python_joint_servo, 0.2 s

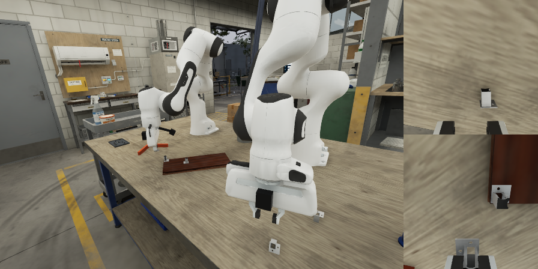R joints 81 34 -53 133 50 36 23, 520 -161 840, 0 0 -100, 56 83 0, 12. L joints -9 22 -3 137 1 15 8, 569 472 833, 11 4 -99, -34 94 0, 30. Camera 923 667 1168, -62 -72 -30, -74 67 -7
right.servo_j([1.409, 0.593, -0.925, 2.323, 0.867, 0.625, 0.405])
right.gripper.move(0.012)
left.servo_j([-0.156, 0.383, -0.052, 2.389, 0.012, 0.255, 0.131])
left.gripper.move(0.030)

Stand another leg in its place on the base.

right.servo_j([1.423, 0.667, -0.900, 2.192, 0.866, 0.690, 0.497])
right.gripper.move(0.008)
left.servo_j([-0.157, 0.383, -0.051, 2.389, 0.013, 0.255, 0.130])
